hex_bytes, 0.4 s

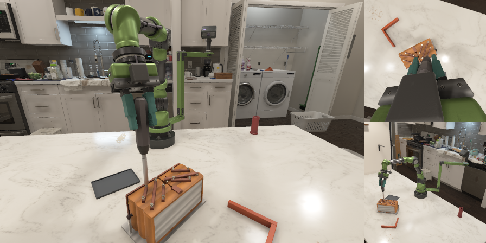R -86 128 362, 19 94 -29, -84 0 -54, 33. Camera 417, 0 33 94, 100 0 0

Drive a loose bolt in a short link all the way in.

800800800800800800C15
